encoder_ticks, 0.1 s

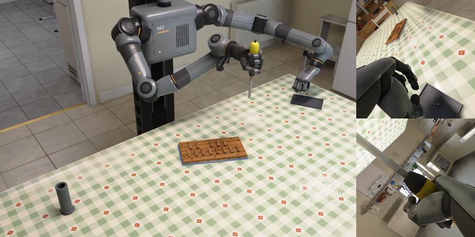R joints 46 12 -46 102 -26 -64 -31, 651 44 367, 91 -42 -2, 42 91 -1, 0, tips 38 58 105, 24 37 70, 6 36 70, -12 33 63. L joints 22 73 -19 70 113 -87 -90, 496 500 59, 1 -1 -100, -15 99 -1, 0, tips 17 -35 107, 25 -58 109, 6 -44 75, -13 -40 66. Torso joints 598. Base. Camera 1553 -824 950, -72 43 -55, 52 86 -2
2577,2186,1530,3211,1747,1321,1697,0,38,58,105,24,37,70,6,36,70,-12,33,63,2299,2875,1837,2848,3328,1054,1021,0,17,-35,107,25,-58,109,6,-44,75,-13,-40,66,598,0,0,2048

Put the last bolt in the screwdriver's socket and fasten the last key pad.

2617,2188,1504,3213,1779,1299,1715,0,37,62,103,22,45,56,9,46,57,-10,44,54,2305,2841,1816,2796,3302,1061,976,0,17,-34,108,25,-59,109,6,-44,74,-13,-40,67,597,0,0,2048
